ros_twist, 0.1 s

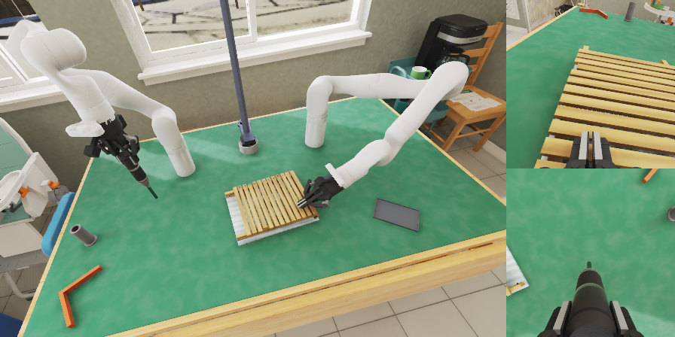R 315 -409 344, 0 0 -100, -33 -94 0, 36. L 444 126 69, 7 -86 -50, -97 -17 15, 3. Camera 908 -95 795, -69 8 -72, 21 97 -10

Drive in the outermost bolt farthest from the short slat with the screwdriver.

right_twist: {linear: {x: -0.019, y: 0.215, z: -0.012}, angular: {x: 0.00, y: 0.00, z: 0.81}}
right_gripper: {position: 0.027}
left_twist: {linear: {x: 0.000, y: 0.000, z: 0.000}, angular: {x: 0.00, y: 0.00, z: 0.00}}
left_gripper: {position: 0.007}
